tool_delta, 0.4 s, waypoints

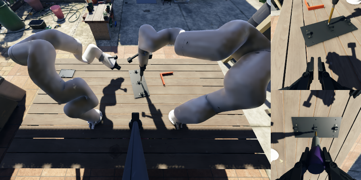R 51 555 486, -2 100 0, -21 -1 98, 34. L -163 697 599, 73 67 -13, -17 0 -98, 10. Camera 788, 0 89 46, 100 0 0

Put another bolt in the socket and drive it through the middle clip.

R500500504500500500466 L500500500
